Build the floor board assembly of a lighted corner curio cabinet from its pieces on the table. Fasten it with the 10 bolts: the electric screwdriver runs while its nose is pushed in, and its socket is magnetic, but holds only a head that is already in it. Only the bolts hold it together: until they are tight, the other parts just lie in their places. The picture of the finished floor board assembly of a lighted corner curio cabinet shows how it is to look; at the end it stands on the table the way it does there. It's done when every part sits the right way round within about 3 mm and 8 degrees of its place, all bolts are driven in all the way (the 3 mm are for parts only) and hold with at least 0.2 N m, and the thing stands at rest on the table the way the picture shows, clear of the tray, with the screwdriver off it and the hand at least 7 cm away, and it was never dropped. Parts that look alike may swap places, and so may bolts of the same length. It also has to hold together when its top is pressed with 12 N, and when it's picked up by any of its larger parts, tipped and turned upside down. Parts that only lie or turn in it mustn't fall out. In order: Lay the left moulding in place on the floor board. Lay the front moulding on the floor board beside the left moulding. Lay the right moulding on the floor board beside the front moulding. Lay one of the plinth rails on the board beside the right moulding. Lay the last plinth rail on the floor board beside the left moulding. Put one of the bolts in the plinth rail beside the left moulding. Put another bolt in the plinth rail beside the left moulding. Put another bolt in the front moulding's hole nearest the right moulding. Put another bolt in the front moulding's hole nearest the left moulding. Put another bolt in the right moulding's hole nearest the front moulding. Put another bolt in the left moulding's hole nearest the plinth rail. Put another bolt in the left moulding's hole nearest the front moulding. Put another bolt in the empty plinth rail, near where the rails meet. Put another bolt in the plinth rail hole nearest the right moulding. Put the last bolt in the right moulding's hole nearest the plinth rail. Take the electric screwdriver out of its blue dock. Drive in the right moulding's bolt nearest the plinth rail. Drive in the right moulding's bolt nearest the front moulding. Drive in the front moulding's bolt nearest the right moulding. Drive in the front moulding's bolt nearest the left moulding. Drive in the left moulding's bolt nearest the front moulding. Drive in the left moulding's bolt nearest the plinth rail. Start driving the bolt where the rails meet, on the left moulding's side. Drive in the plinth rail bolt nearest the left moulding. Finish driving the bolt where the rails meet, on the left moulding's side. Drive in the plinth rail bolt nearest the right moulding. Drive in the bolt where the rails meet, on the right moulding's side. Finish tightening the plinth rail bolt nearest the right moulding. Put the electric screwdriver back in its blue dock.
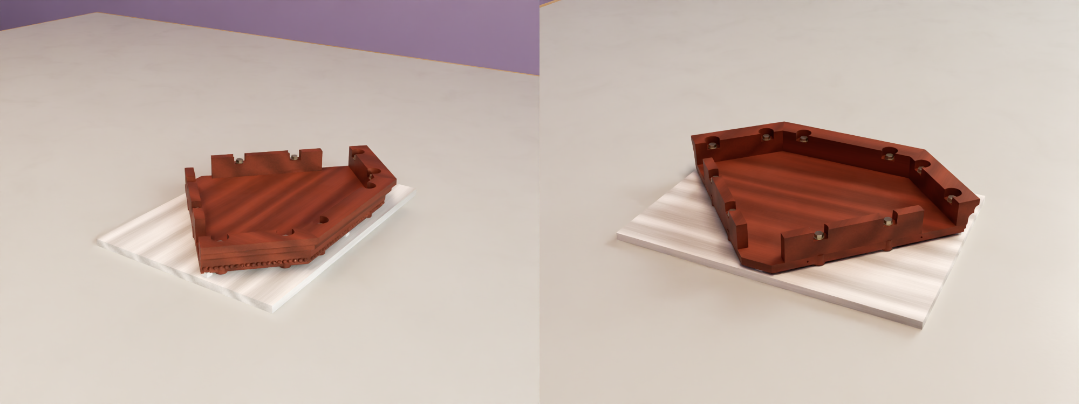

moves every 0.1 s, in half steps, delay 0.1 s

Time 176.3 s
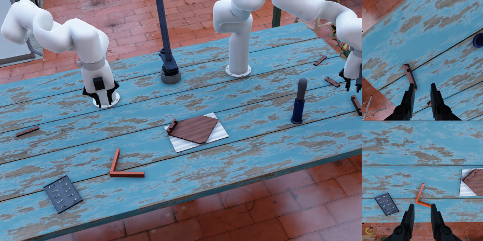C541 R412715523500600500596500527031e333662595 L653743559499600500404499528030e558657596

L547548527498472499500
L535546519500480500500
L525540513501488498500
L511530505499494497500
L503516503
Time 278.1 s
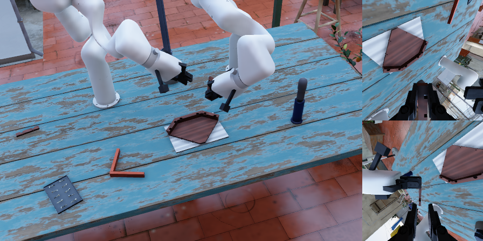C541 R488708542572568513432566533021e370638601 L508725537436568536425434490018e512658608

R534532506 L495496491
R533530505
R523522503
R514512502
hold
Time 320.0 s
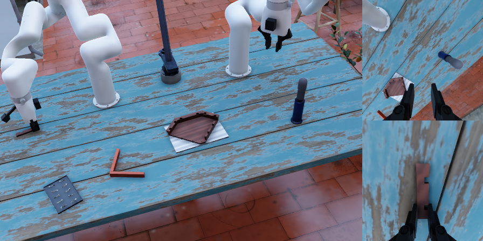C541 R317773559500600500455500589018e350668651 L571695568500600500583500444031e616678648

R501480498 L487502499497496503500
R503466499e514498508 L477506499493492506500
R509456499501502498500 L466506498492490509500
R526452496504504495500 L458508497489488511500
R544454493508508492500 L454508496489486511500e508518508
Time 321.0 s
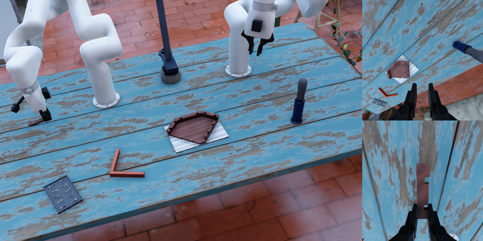C541 R339756556511599507466497594018e356665652 L552698566487598484592506461021e618683651

R600474484512516483500 L454508496487486514500
R603476483512516483500e481494479 L454508496486486512500
R605476484512518483500 L454510496486484512500
R600474486512518483500e481492474 L455510494488486512500e505516504
R600470484512516483500 L453510493488486512500
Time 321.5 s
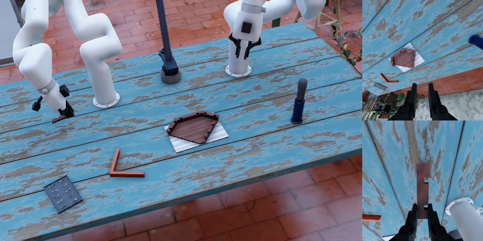C541 R366749552525596515480490598018e352662646 L540700564479593471595513473021e619686654

R603472483512516483500e478492469 L450510494488486512500
R603474483511516485500 L452510495486486513500
R602474485511518485500e478492465 L454510496486486513500e503508503
R601472482512518483500 L457510495488486512500
R602472481512518483500 L455508494488486512500
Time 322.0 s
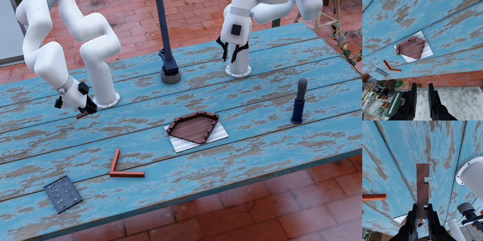C541 R392742547540590520493481598018e348659638 L527703563474587458596521483021e619687654

R601470478510516482500e482488451 L454508491488484512500e496490498
R600468480510516482500 L456508492486484512500
R604468481510518482500e486490451 L453508493486486512500
R603470483511518485500 L452508495488486512500
R603470483512518483500e492490447 L452508495488486512500
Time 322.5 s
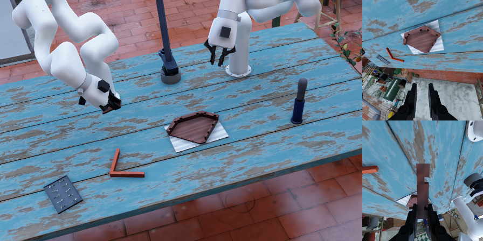C541 R419734543555581521504472596018e344655625 L515705561472579445595530494021e618683653

R603472483510518482500 L452508495486486512500
R598472483510520482500 L454508496486486512500e484466487
R600472484511518485500 L455508494487486514500
R602470481511518485500e507488433 L452510495487486514500
R604470481510518482500 L454510496486486512500
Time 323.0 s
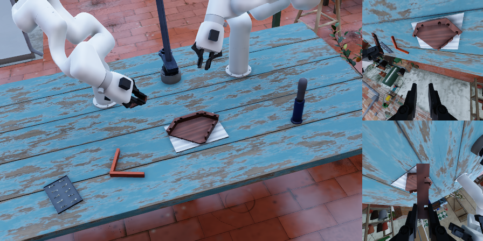C541 R446727539567571520514461591018e345651610 L503707559472569434591540503021e614673650

R598470479510520482500 L456506496486486512500
R602470481509518484500 L454506496488486512500e463450475
R598472479511518485500 L452508495488486512500
R588476483508516486500e528496436 L457510488489488511500
R576478485507514488500 L460516483490490509500
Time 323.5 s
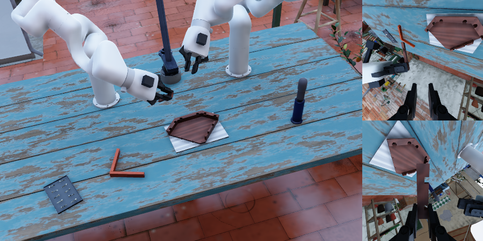C541 R472719534579559516521449584018e351647592 L490709558474559423586550510021e603659644

R550484489506512492500 L472520469493492506500
R534488493502508494500 L478524460496496505500
R515496496 L488524458e459476469
L491526461
L495518472500500500500
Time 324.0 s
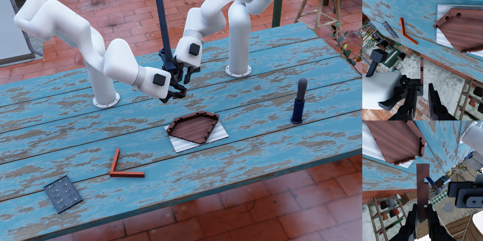C541 R482716532583555512524446581018e356646583 L484715550476555420583554512021e590649636

L497512481
hold
hold
hold
hold
L500500500
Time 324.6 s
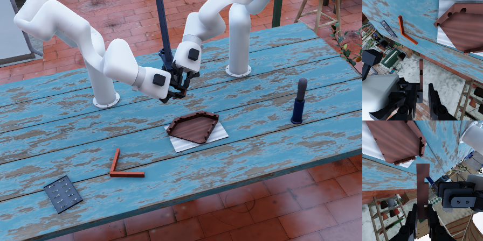C541 R482716532583555512524446581018e356646583 L483717546476555420583554512021e585646634

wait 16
L499500497
L497502497
L495506491
L495512487
L493514482
L489516480
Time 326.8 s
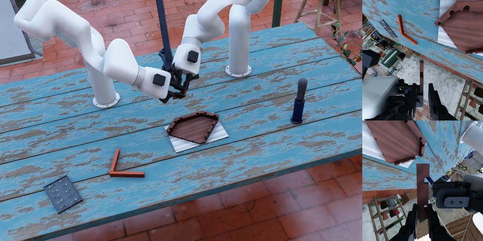C541 R482716532583555512524446581018e356646583 L482719544476555420583554512021e583645632

L491510481
L496510485499500502500
L497504488
L499504493
L497502497
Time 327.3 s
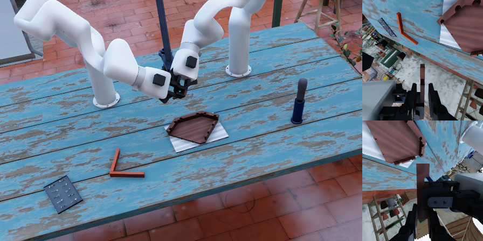C541 R482716532583555512524446581018e356646583 L480721540475554419583555512021e577643630

hold
hold
hold
L500500500500500500479
hold
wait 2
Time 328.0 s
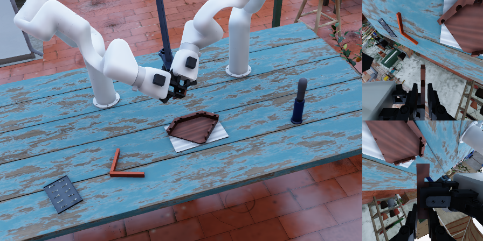C541 R482716532583555512524446581018e356646583 L480722539475554420583555511014e576643629

hold
hold
hold
hold
hold
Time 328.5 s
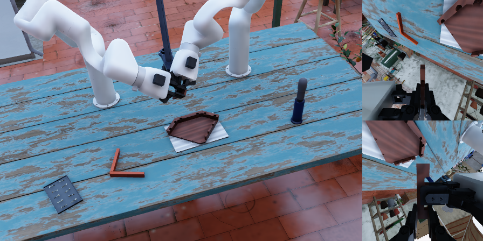C541 R482716532583555512524446581018e356646583 L480722539475554420583555511006e576643629

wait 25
R500500500500500500514
R500500500500500500513
hold
hold
hold
hold
hold
hold
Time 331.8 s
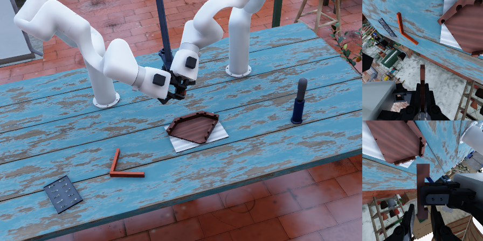C541 R482716532583555512524446581032e356646583 L480722539475554420583555511006e576643629

hold
R496496498 L501498503
R488490497 L502496505
R474482495 L505494509
R459474493 L505492513
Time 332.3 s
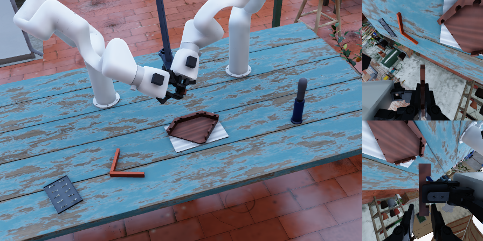C541 R480715532583555512524446581031e355646584 L480721540475554420583555512006e577643630

R447470491501500503500e467510547 L506492516499498497500
R440470492502502505500 L504492515497496497500
R436476492502504512500 L504498511495490496500
R436486492500504520500 L506508502492484492500
R434498491500506526500 L502520494490478487500
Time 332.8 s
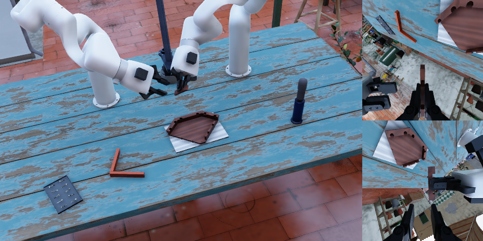C541 R466708530580560510529447580031e348648598 L482720543481553417583553514006e579644632

R432508491501508533500e515492552 L501528487489474485500e408470497
R433514493502508536500 L503532484494470484500
R434512491500508535500 L508534482499470482500
R432510491500508535500 L506534481505472483500
R432510491501508538500 L506536481511472485500
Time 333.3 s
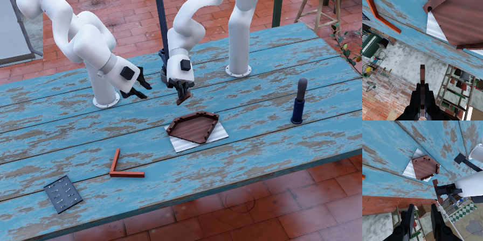C541 R448710528560580505549458577031e352646612 L483728540509549413585542532006e554637634

R432512491501508538500 L503534482518474488500
R433512493500508535500e521492518 L504534485523476492500
R433512493500510535500 L504534485528478497500
R432508491499510537500 L502534486530482502500
R436508492501508538500 L502530486530482506500
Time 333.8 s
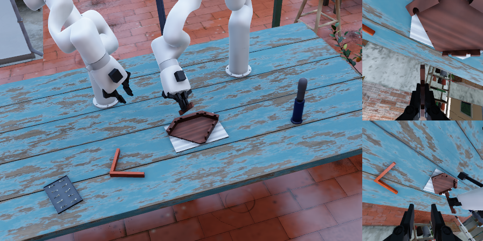C541 R430713526533594501566476572031e358644618 L484737535533561428578526557006e524640642

R432508491501508538500e523490501 L503530488531482509500
R438508493501508533500 L499526493530484511500
R446506494501508529500 L501524492529484513500
R463502495501506522500 L499522491528486516500
R476502496500504515500 L499524493527486518500
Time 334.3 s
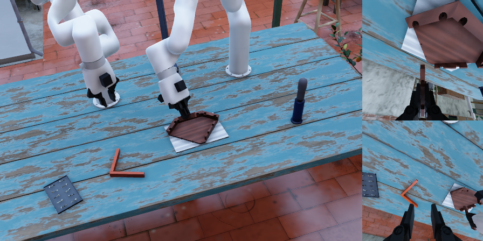C541 R414714524505600500575496566031e364642620 L484745532536581453566514574006e516644636

R488502497501502509500 L499522491526486520500
L499522491525486522500
R500500500 L499518491525488524500
L499518493525488524500
R500500500 L501518494524486525500
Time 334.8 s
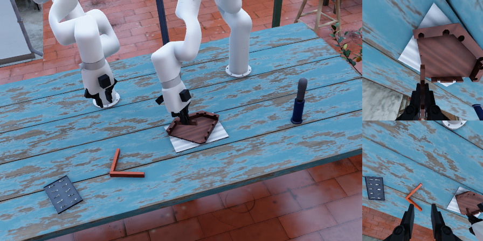C541 R412714524500600501576500565031e366641619 L484750530524595478554506584006e515646628

L500516496521488527500
L501518494519488528500
L498520495516490524500
L501530498513492516500
L500536500508496512500
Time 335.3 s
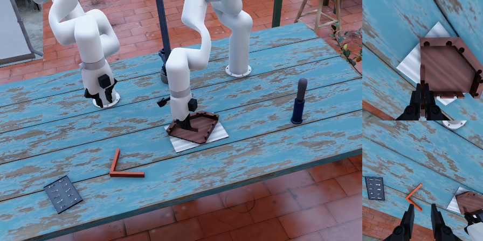C541 R412715524500600501576500565031e366641619 L484755529506600496545502589006e517648620

L502538501506498507500
L503534499
L500526500
L500518500
L500510500
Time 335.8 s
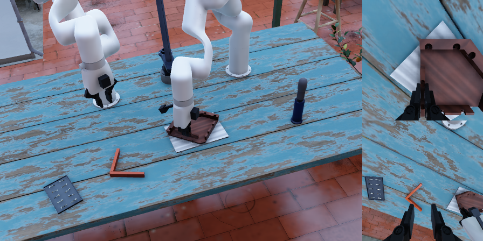C541 R412715524500600501576500565031e366641619 L484764528500600500543500590006e516651615

hold
L500500500
hold
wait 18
L500502500
L500504500
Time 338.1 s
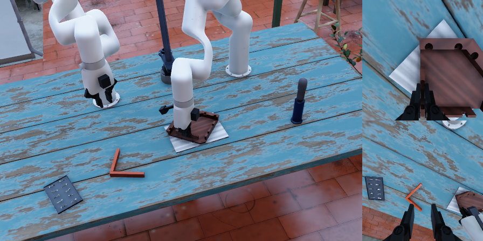C541 R412715524500600501576500565031e366641619 L484765528500600500543500590006e515651615

L500508500
L500508500498500499500
L500510500
L498508499
L500506500
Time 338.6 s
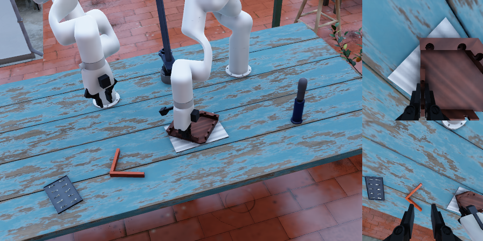C541 R412715524500600501576500565031e366641619 L484766528500600499543501590006e515652615

L501502498
L500504500
L500506500
hold
L501502498
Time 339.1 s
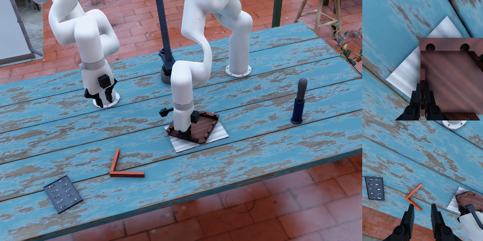C541 R412715524500600501576500565031e366641619 L484768528500600499543500590006e514653614

L501504498
L498504499
L500500500
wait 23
L499500502
hold
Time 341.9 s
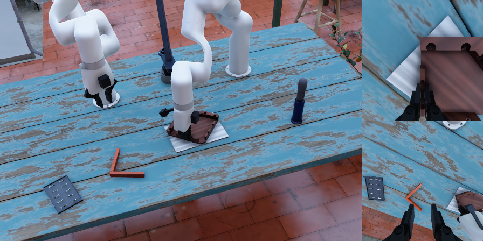C541 R412715524500600501576500565031e366641619 L484768528500600499543500590006e514653614

hold
L500502500
hold
L500504500
L500506500
L500500500
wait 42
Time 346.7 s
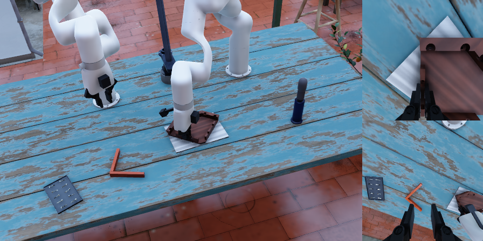C541 R412715524500600501576500565031e366641619 L484768528500600499543500590006e514653614

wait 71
L500500500500500500514
L500500500500500500511
hold
hold
R497502497499498502482 L500496500
R494506493500496504500 L500490500
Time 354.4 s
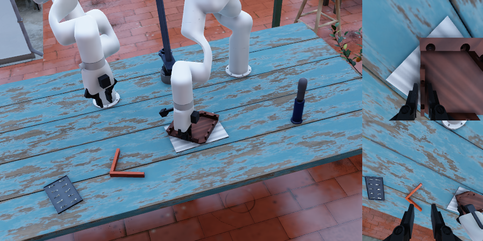C541 R412715524500600501576500565031e366641619 L484768528500600499543500590017e514653614

R488514482502490510500 L498476499
R482522471503484514500 L498462499
R475530461503478519500 L504444502
R470534454503474523500 L512430507
R468534452504472526500 L529426514
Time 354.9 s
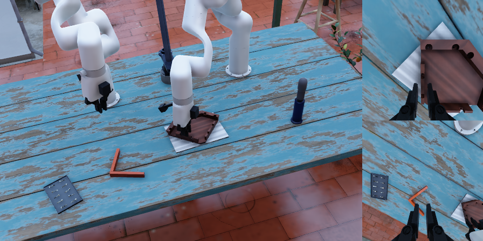C541 R408719518490599502568505573013e371638613 L484760528500600499543501590017e517650617

R467538449504470526500 L544426523
R468536452502472525500 L564436528
R467538451502470527500 L575440534
R468536452502470527500 L580444536
R467536449502472525500 L584448538
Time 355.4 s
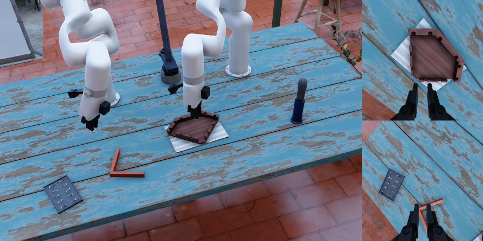C541 R399728505467594500544515589013e384635600 L497742534500600499543501590017e532640627

R468536447502470525500 L586448537
R467538449504470526500 L584448538
R467538449502470527500 L583448540503500499500
R467536449502470527500 L584448538
R467536449502470525500 L583448535e570506554
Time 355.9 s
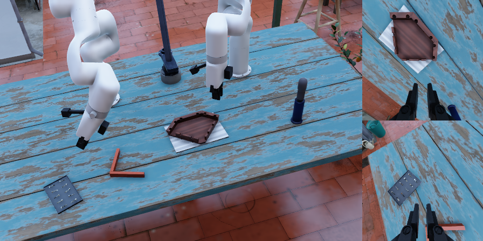C541 R391738492447585493515518597013e396637587 L518728544500600499543501590017e553636641

R468536447502470525500 L583446535
R470536448502472525500 L580448536
R468536447502472525500 L582446537
R466534446502470525500 L582446537
R466536448502470525500 L580448536e538522549
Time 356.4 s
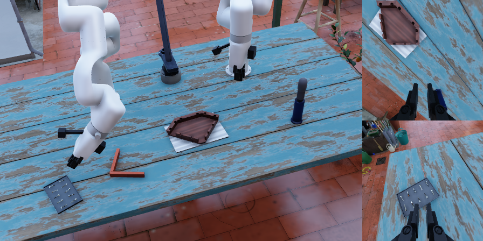C541 R383747479434572482488514598013e406643575 L538716553500600499543501590017e570639656

R467538449502470525500e540536458 L582446537
R468536452502470525500 L584448538
R473536456501472522500 L577450538
R477540462501476518500 L570454534
R484542471501484513500 L555462528e510512522
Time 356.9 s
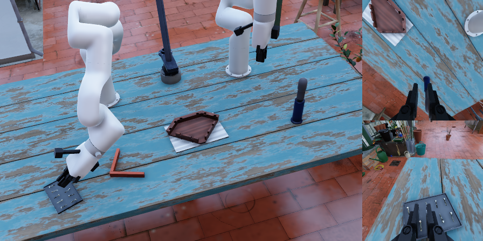C541 R374757465425556464459504591013e416652563 L561701563500600499543501590017e578645669

R488540482499490508500 L538472518
R497534492498494504500 L523484508
R499524497 L510492502
R503514499
R502506501
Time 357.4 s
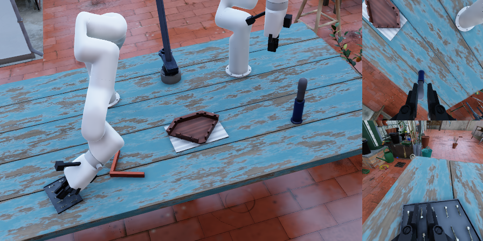C541 R371766461425551458451500587013e420660557 L571695568500600500543500590017e579647673

hold
hold
hold
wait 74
R498504499500498500500
R497508497500494500500
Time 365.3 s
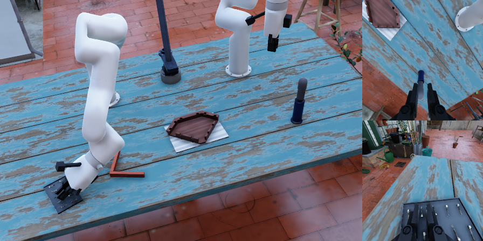C541 R371767461425551457451500587013e421661556 L570695567500600500543500590017e579647673

R494510498500494500500
R494510498500494500500
R499508497501494498500
R499508497
R499506497
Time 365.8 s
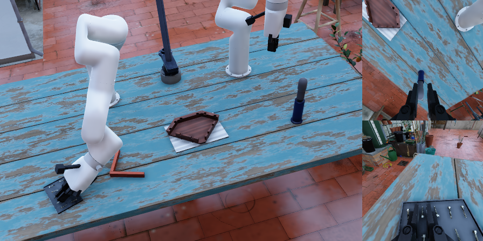C541 R371770460428551454446500584013e421662555 L570695567500600500543500590017e579647673

R500506500
R502506501
hold
R500506500
R500500500
hold
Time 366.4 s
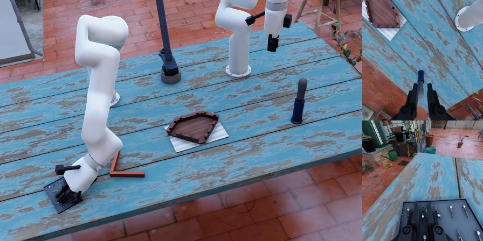C541 R371771460428551454446500584014e421663555 L570695567500600500543500590017e579647673

hold
hold
hold
hold
R500500500500500500487
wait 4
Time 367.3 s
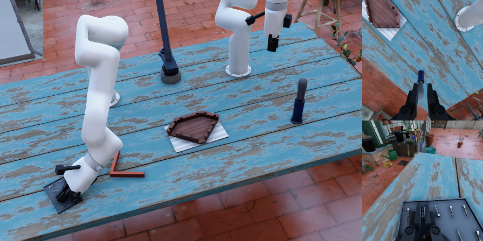C541 R371771460428551454446500584007e421662555 L570695567500600500543500590017e579647673

hold
hold
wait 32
R500496500
R500492500
R500480500
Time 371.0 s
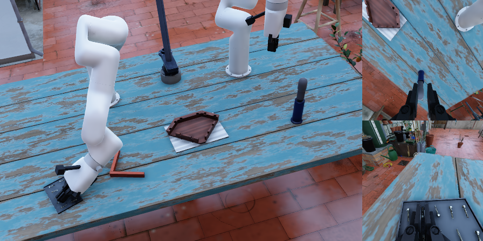C541 R371771460428551454446500584006e421662555 L570695567500600500543500590017e579647673

R504468502
R517456507506498496500
R534456521512496492500
R556462537517494486500
R575476549521492481500
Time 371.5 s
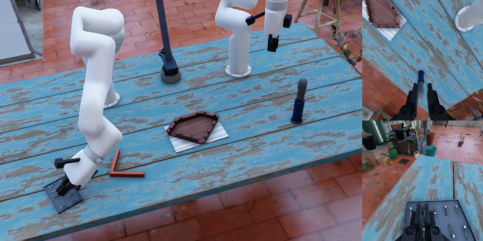C541 R374762462430555455445498583006e417655561 L570695567500600500543500590017e579647673

R583482555525490478500
R587484557527490477500
R589486557527490477500
R591486556530490476500
R593488557530490476500
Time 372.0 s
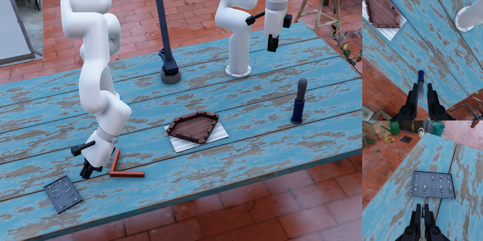C541 R393757474445574462437493578006e407643574 L570695567500600500543500590017e579647673

R590488558530490476500
R592492559528488475500
R587494557528490475500
R588500559530490476500
R590500558530490476500
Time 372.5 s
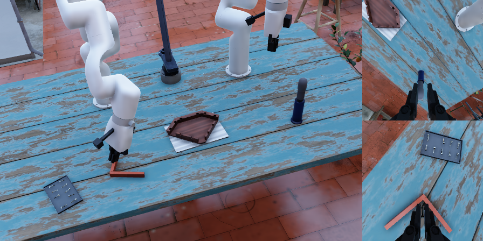C541 R420754491468593480427489567006e402639582 L570695567500600500543500590017e579647673

R591500561530490476500
R588498559528490475500
R592498559529490473500
R592502559529490473500
R593504557530488476500
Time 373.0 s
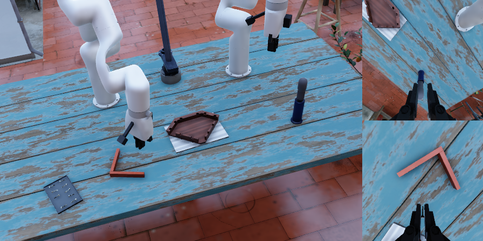C541 R443754506490599503419491557006e403639584 L570695567500600500543500590017e579647673

R593504557530488476500
R592502555528490475500
R587502555528490475500
R577508548524492480500
R564516538520494483500
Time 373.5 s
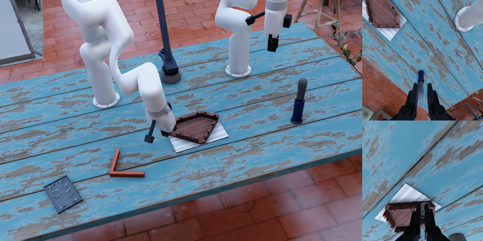C541 R467754521510596527412496546006e408641580 L570695567500600500543500590017e579647673

R539526525514496488500
R520528513508498492500
R507524503503500497500
R504520502
hold
